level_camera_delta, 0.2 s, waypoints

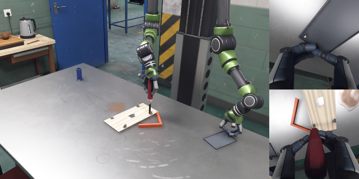R 103 673 1273, 0 100 1, -55 0 84, 19, tips 0 -18 145, 12 18 146, -12 17 145. L 520 823 1084, 3 100 4, -91 1 41, 0, tips 0 4 129, 12 -4 130, -12 -4 130. Base. Camera 836, 1 46 89, 100 -2 0

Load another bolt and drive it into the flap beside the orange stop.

R502500499500500500485t500518493i500483493m500486495 L500500500t500498499i500503499m500502499 B500500500
